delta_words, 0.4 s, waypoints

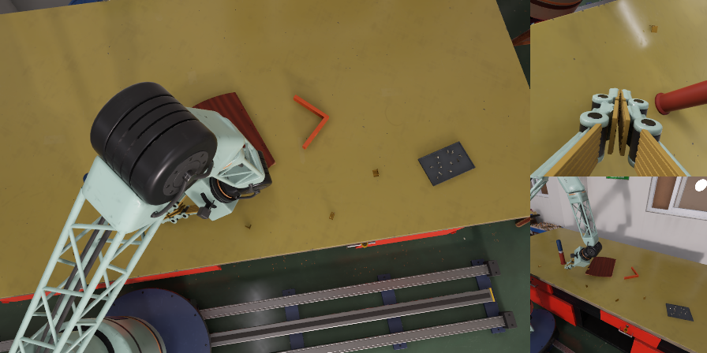R -288 1168 249, -74 66 -16, -61 -54 58, 0. Base. Camera 1235, -1 95 30, 100 1 0

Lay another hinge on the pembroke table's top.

R right 37 up 6 away 51 tipaway 24 cw 6 tipright 7 open 1
